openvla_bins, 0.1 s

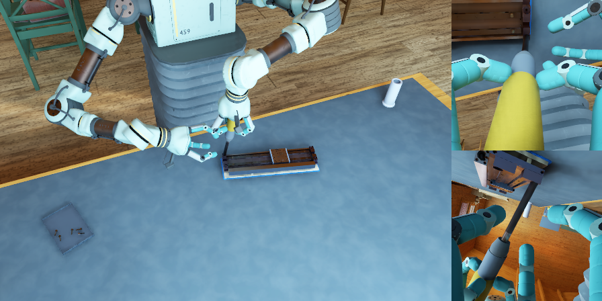R -47 -17 1241, 86 13 50, -18 -83 53, 50, tips 0 -33 147, 29 16 146, -28 16 147. L 11 -66 1174, -11 56 82, -81 43 -40, 26, tips 0 19 128, 24 -11 131, -18 -6 129. Base. Camera 986, 0 -68 -73

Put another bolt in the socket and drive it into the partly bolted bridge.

128 128 128 128 128 128 89 128 128 128 128 128 128 128 128 128 127 126 129 125 129 127 20 128 128 128 128 128 128 128 128 128 128 128 128
